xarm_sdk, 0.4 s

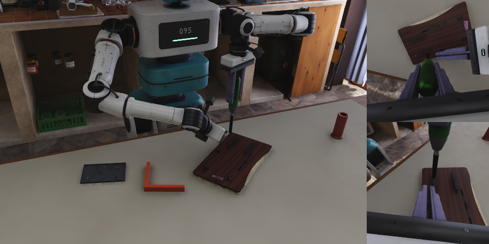R 376 47 77, -39 66 -64, 90 43 -10, 6. L 364 94 221, 0 0 -100, 34 -94 0, 32. Base. Camera 1269 -531 774, -77 37 -52, 42 91 2
right.set_servo_cartesian([375.5, 46.6, 77.3, -171.2, -49.4, 108.8])
right.set_gripper_position(38)
left.set_servo_cartesian([364.0, 93.9, 220.6, -179.9, 0.2, 20.2])
left.set_gripper_position(214)
base.move(0.0, 0.0, 0.0)

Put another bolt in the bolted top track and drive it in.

right.set_servo_cartesian([370.0, -52.6, 70.7, -159.1, -32.1, 88.5])
right.set_gripper_position(60)
left.set_servo_cartesian([371.6, 80.3, 228.9, -180.1, 0.1, 20.2])
left.set_gripper_position(2)
base.move(0.0, 0.1, 0.0)
